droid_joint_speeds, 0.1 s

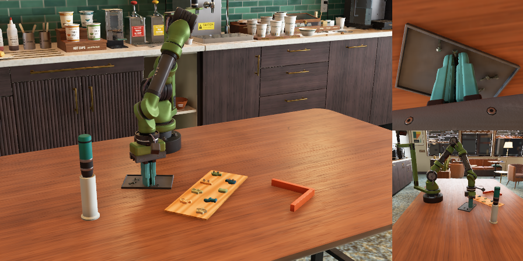R joints 34 34 -45 123 -129 -45 -53, 104 -329 15, 0 0 -100, -67 -75 0, 6. Camera 664 -1599 605, -29 91 -30, 95 31 0

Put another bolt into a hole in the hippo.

[0.00, 0.00, 0.00, 0.00, 0.00, 0.00, 0.00, 1.00]
